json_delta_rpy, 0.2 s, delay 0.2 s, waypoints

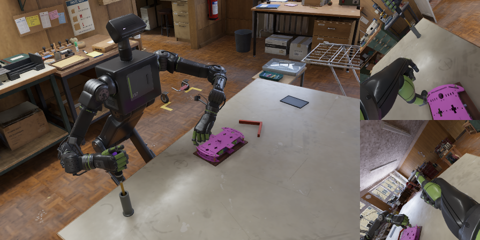R 422 -368 1062, 22 97 3, 97 -23 8, 0, tips 65 95 80, 22 41 72, 5 39 72, -11 37 71, -28 40 72. L 472 10 894, 0 0 -100, 1 100 0, 39, tips 15 -10 115, 15 -84 116, 6 -44 74, -10 -40 66, -21 -39 59. Base. Camera 1256 -923 1759, -60 61 -52, 75 66 -9

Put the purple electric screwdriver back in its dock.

{"right": {"position": {"x": 0.0, "y": 0.0, "z": -50.0}, "rotation": {"roll": -0.2, "pitch": 0.4, "yaw": 0.0}, "grip": 0.01, "thumb": {"thumb_x": -0.5, "thumb_y": 0.3, "thumb_z": -0.6}, "index": {"index_x": 0.3, "index_y": 1.5, "index_z": -4.4}, "middle": {"middle_x": 0.0, "middle_y": 1.4, "middle_z": -4.5}, "ring": {"ring_x": -0.1, "ring_y": 0.9, "ring_z": -4.1}, "little": {"little_x": -0.1, "little_y": 0.1, "little_z": -1.9}}, "left": {"position": {"x": -0.1, "y": 0.3, "z": 0.0}, "rotation": {"roll": -0.6, "pitch": 0.3, "yaw": 0.4}, "grip": 0.40, "thumb": {"thumb_x": 0.1, "thumb_y": 0.6, "thumb_z": 0.1}, "index": {"index_x": 0.0, "index_y": 0.0, "index_z": 0.1}, "middle": {"middle_x": -0.3, "middle_y": 0.3, "middle_z": -0.1}, "ring": {"ring_x": 0.0, "ring_y": 0.1, "ring_z": 0.0}, "little": {"little_x": 0.2, "little_y": 0.0, "little_z": 0.0}}, "base": {"forward": 0.0, "left": -0.8, "turn_left": 0.0}}
